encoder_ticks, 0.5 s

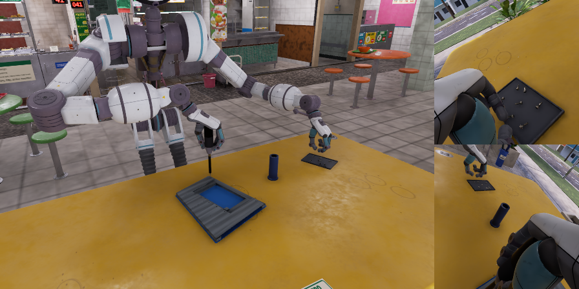R joints 82 37 -87 127 46 -61 40, 485 81 936, -5 2 -100, 57 82 -2, 24, tips 22 31 153, 35 74 155, 9 77 154. L joints -2 46 24 95 61 -54 -7, 517 657 790, 3 -12 -99, -99 -12 -2, 0, tips 24 -43 133, 27 -74 136, 9 -54 93. Torso joints 519. Base. Camera 1529 -368 1458, -83 38 -42, 43 90 -3
2979,2468,1055,3492,2577,1353,2501,24,22,31,153,35,74,155,9,77,154,2025,2575,2319,3124,2742,1432,1968,0,24,-43,133,27,-74,136,9,-54,93,519,0,0,2048

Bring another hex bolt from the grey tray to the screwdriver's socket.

2969,2468,1051,3485,2565,1360,2498,9,24,64,142,32,62,151,8,61,147,2025,2575,2319,3124,2742,1433,1968,0,24,-43,134,26,-74,136,9,-54,93,519,0,0,2048
